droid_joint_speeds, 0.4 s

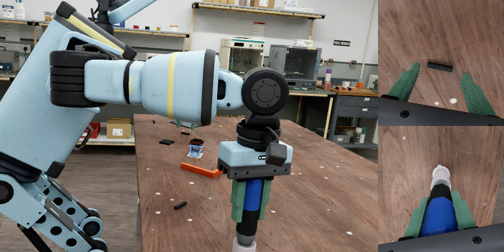R joints 102 103 -70 76 -86 91 -116, 298 -744 153, 1 0 -100, -100 0 -1, 33. L joints 95 45 -66 93 -108 96 -92, 551 280 42, 0 0 -100, -71 71 0, 64. Torso joints 354. Base. Camera 5 -1199 422, 35 91 -23, 94 -34 7

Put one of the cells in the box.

[0.00, 0.00, 0.00, 0.00, 0.00, 0.00, 0.00, 0.99, -0.07, -0.03, -0.03, -0.06, -0.06, -0.10, -0.01, 0.53, 0.000, 0.000, 0.000, 0.000]
